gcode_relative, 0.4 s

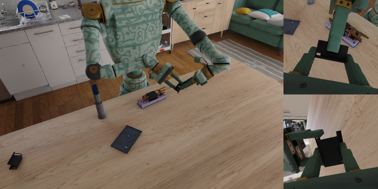R 478 52 927, 74 45 -49, -23 -51 -83, 37. L 501 74 933, -45 -63 -64, -64 72 -26, 57. Base. Camera 1122 -447 1517, -71 31 -63, 44 90 -5

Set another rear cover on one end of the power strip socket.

T1 G91 G1 X0.0 Y0.0 Z0.0 A0.0 B0.0 C0.0 S26.9
T2 G91 G1 X-0.4 Y0.3 Z0.4 A0.0 B0.0 C0.0 S74.9
